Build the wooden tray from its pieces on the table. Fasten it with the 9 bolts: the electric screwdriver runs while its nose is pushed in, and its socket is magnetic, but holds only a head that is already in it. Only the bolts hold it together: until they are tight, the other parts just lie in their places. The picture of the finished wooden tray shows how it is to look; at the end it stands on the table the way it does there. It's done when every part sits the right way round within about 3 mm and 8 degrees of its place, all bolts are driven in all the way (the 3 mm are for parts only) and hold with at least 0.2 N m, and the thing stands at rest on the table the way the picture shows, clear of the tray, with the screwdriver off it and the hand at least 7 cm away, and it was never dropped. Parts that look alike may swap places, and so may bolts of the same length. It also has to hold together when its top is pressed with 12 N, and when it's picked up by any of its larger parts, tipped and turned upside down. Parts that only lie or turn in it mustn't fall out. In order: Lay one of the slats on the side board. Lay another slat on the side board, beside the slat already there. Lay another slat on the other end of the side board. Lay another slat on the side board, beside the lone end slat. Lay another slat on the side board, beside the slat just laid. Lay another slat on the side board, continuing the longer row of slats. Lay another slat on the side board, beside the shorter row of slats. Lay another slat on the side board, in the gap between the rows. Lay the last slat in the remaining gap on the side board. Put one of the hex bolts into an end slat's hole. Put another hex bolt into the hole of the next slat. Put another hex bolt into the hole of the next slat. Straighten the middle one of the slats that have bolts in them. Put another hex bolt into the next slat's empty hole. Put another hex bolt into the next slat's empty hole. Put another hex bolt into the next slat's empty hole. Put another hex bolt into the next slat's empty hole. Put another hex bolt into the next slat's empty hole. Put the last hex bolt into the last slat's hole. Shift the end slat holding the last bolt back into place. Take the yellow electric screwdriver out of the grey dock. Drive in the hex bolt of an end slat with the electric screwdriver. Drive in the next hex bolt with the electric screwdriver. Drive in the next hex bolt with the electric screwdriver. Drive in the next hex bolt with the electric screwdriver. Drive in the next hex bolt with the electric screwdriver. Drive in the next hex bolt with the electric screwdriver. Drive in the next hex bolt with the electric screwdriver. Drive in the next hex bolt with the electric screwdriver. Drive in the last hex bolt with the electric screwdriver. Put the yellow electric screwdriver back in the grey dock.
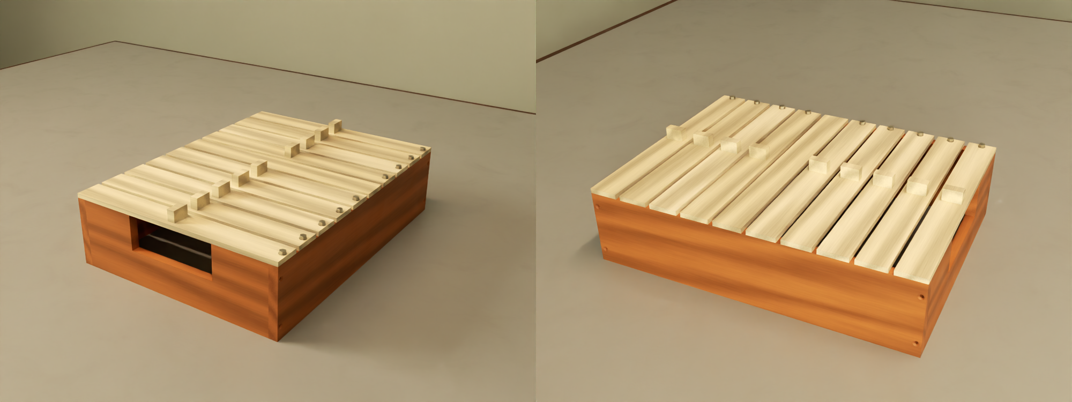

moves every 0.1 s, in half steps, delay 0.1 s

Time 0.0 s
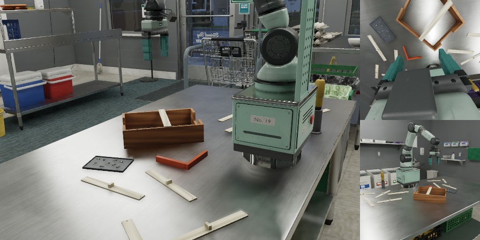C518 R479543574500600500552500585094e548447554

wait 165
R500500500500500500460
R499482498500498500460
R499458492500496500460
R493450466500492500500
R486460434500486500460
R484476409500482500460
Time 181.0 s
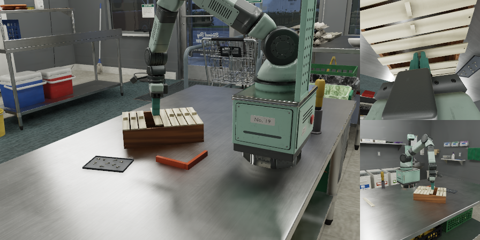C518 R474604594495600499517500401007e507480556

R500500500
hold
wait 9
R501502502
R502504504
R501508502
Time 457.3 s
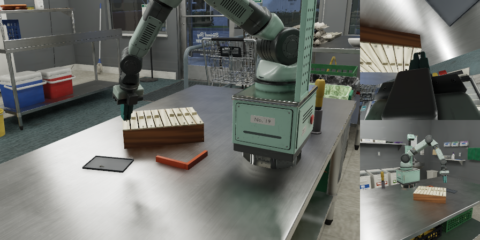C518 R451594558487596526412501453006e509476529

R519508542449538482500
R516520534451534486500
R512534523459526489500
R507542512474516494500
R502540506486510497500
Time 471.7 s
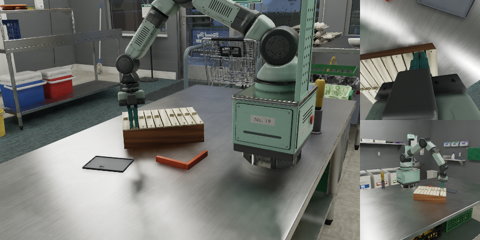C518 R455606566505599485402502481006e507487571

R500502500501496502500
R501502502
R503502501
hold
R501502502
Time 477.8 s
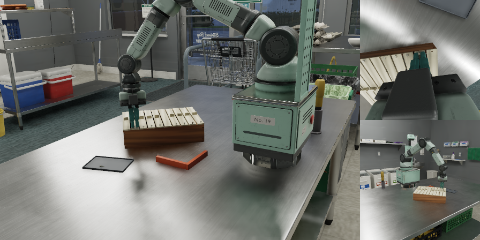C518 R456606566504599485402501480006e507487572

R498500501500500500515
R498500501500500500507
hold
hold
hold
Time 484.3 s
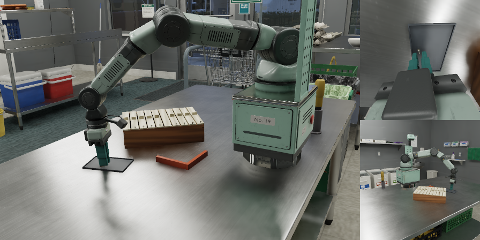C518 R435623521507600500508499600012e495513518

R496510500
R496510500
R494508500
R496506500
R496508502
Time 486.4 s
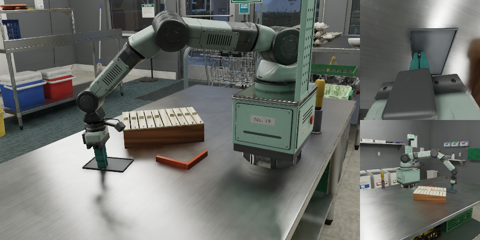C518 R433625521507600500508499600006e494516519

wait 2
R501496502500492500500
R502486504500482500500
R500482506500466500500
R499490507499450498500
R499496507499438498500
R498498505500434500500
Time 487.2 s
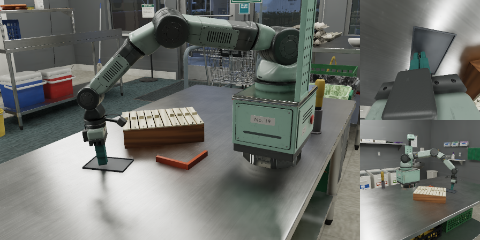C518 R433623522507600501484500599006e494514520

R498498505501434502500
R499500507500434500500
R499500507500434500500
R497500508500434500500
R497500508500434500500
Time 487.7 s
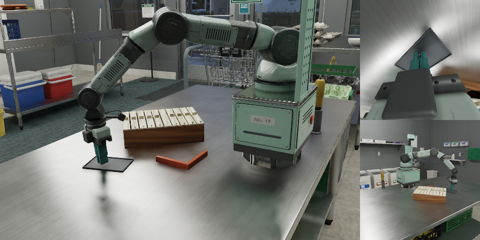C518 R433623523505600505431500573006e493512524

R496500506500436500500
R495500504500434500500
R497500503500436500500
R497500503500436500500
R495500504500434500500e500494511
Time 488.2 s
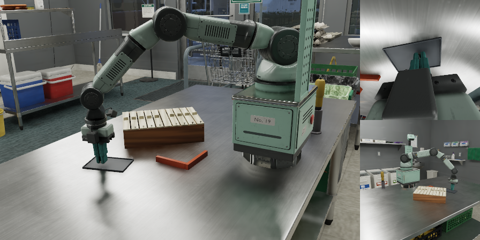C518 R432623525502600507402500520006e493511528

R494502502500434500500
R496502502500436500500
R498508501500448500500
R498514501501470502500
R498516501500486500500
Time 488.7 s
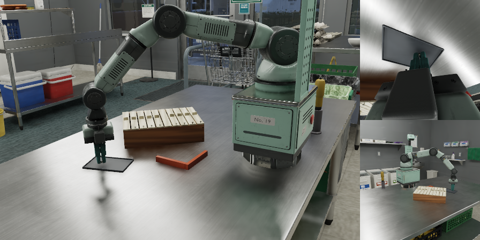C518 R431624526498600507407501462006e493511532

hold
R500502500
hold
R500500500500500500500
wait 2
R500500500500500500514
R500500500500500500507
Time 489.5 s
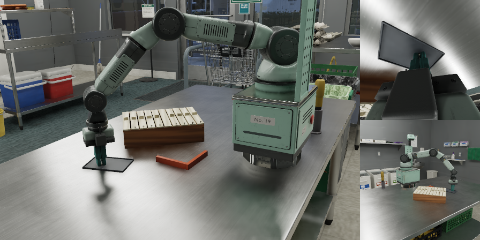C518 R431625526497600507409501459006e492512533

hold
hold
R500500500500500500511
R500494500506500504500
R500486500516500508500
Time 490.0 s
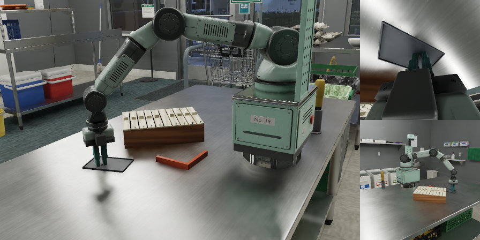C518 R431625526497600508409500459023e492511532

R502482499530500514500
R503486501543500519500
R500486500550500522500
R499488498556500526500
R500488500558500526500
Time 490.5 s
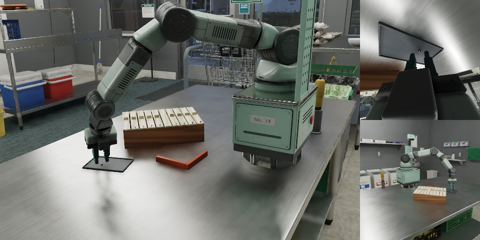C518 R431621526483590540409500459024e498510511

R499488498558500526500
R499486498551500524500
R501488497546498522500
R500490496537500515500
R504496490526500511500
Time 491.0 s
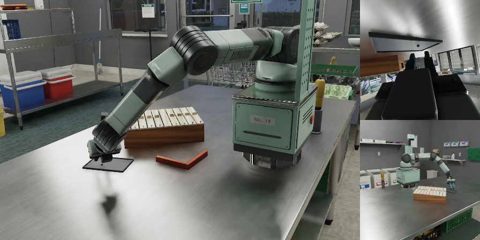C518 R431618526466558574409500459024e510527484

R504498490514500507500
R504500494
hold
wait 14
R500502500500500500488
R498506501
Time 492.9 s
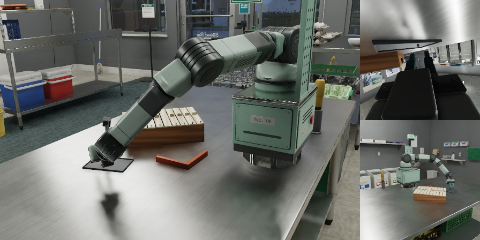C518 R432617524464550579409500459024e513534480

R498510501500502500500
R499512503500504500500
R499512503
R497510503500502500500
R497510503500502500500
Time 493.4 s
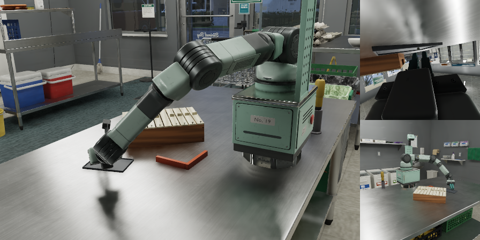C518 R431620524466550580408500460012e512537482

R500510504
R499510503
R497508503
R498508505
R500506504
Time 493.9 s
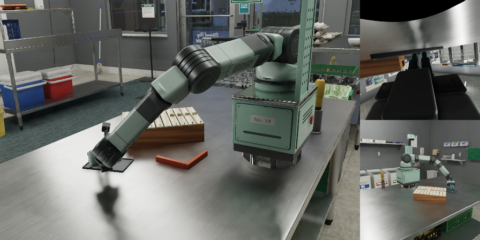C518 R431622525466550580408500461012e511539483

R499506503
R500500500
hold
hold
hold
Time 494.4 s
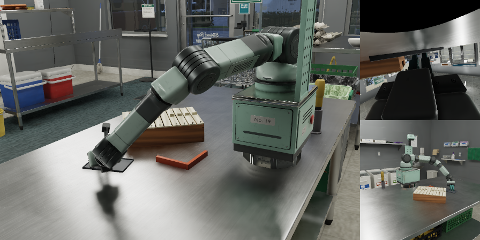C518 R430623525466550580408500461012e511539483

hold
hold
R501500502500500500488
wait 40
R500494500
R500472500497502499500
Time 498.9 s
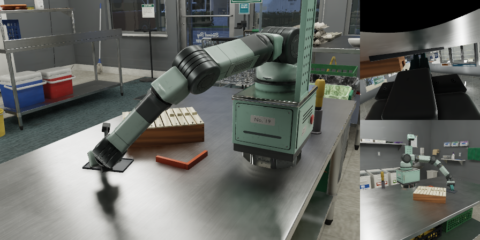C518 R431622526466550580408500461006e511539483

R501450502492502497500
R500430506479504491500
R502422516469508487500
R508422529461510484500
R513432542456508483500
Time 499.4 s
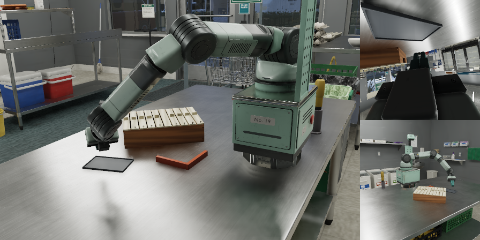C518 R431605529475568569406500466006e508512490

R516444554452510483500
R519458561452510483500
R522472569450510484500
R527482569448510485500
R530490572449510487500
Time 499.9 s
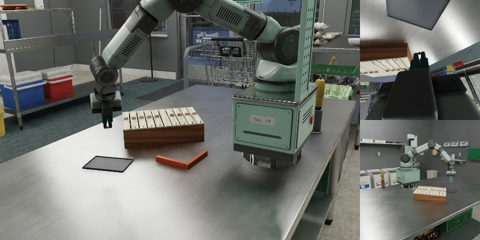C518 R437595545491593534404500474006e504486523

R534494571452510488500
R538498571454510489500
R537504569457508490500e512496629
R531524554464506491500
R521540539474506494500
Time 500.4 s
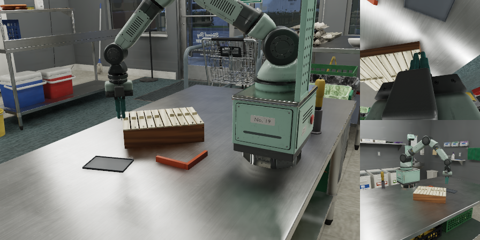C518 R446596563501600495402500481006e506482558

R510544518486504497500
R503538507493502499500
R501522502
hold
hold
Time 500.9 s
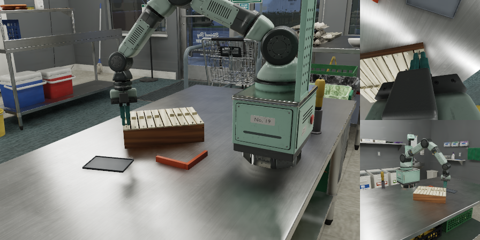C518 R448604565502599488401500483006e504488565

hold
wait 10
R499504503
R499506503
R501506502
R500504500
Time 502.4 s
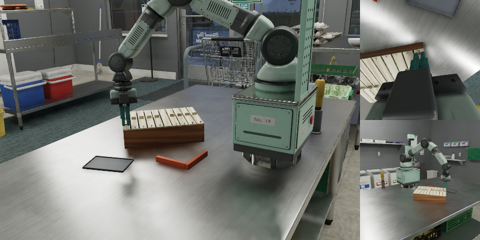C518 R448605565502599488401500483006e504489565

hold
R500502500
R502504499
hold
hold
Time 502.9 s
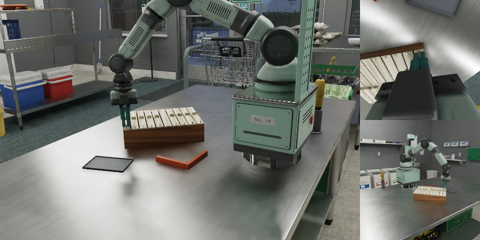C518 R448605565502599488401500483006e504489565

R497502499
R497504499
R497504497
R499504498
R501502497
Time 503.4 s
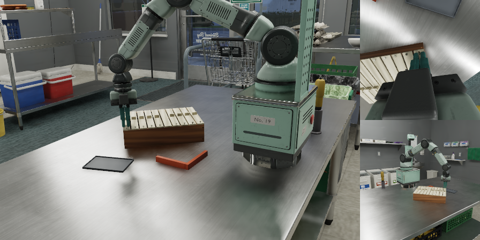C518 R447605565503599488401501483006e503489565

R504502498
R504502498
R502502499
R499502498
R497502497
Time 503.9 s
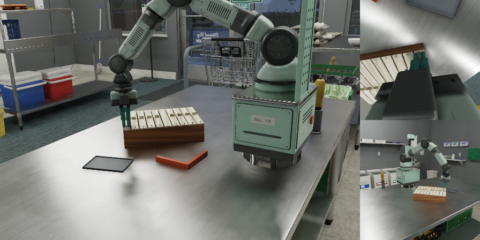C518 R448605565502599488401500483006e504489565

hold
hold
R500500500
R500502500
R501502502
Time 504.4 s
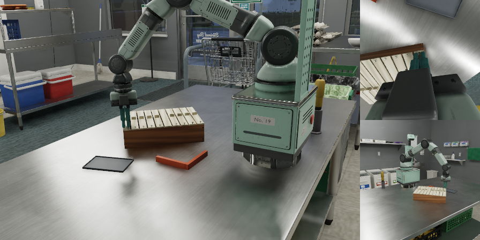C518 R448606565502599488401500483006e503489565

hold
R499502503
hold
hold
hold
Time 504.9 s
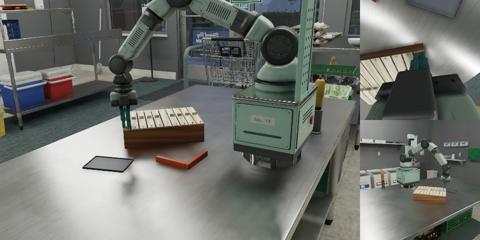C518 R448606565503599488401501483006e503490565

hold
Re514510559
hold
R499502503501500502500
hold
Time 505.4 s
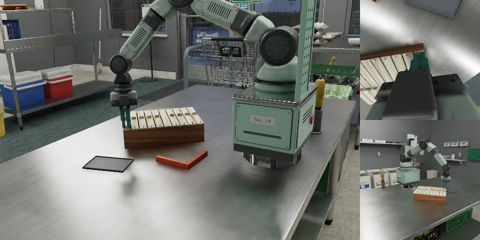C518 R448606565502599488402500483006e505491573

R500502500
hold
hold
hold
hold
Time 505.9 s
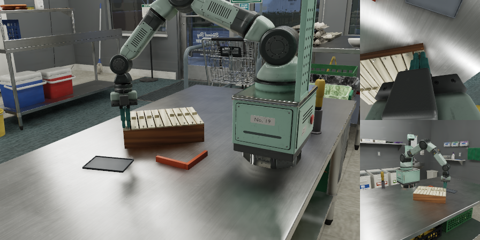C518 R448606565502599488402500483006e505491573

hold
hold
hold
hold
hold
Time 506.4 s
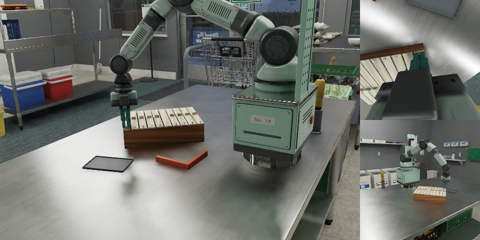C518 R448606565502599488402500483006e505491573

R500504500
hold
hold
hold
R498502501
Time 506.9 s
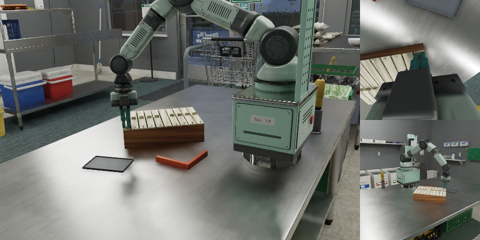C518 R448606565502599488402500483006e505491573

hold
hold
hold
hold
Re504506514
hold
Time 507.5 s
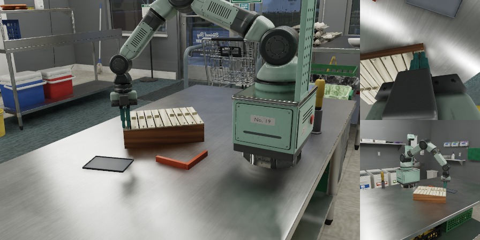C518 R448606565503599488402501483006e505491574

hold
hold
hold
hold
hold
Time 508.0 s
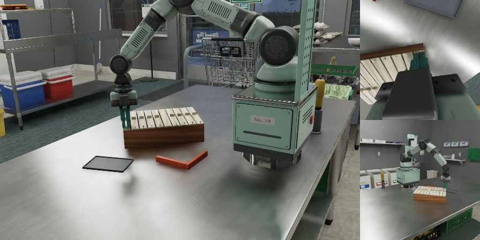C518 R448606565503599488402500483006e506492574

hold
hold
hold
hold
hold
hold
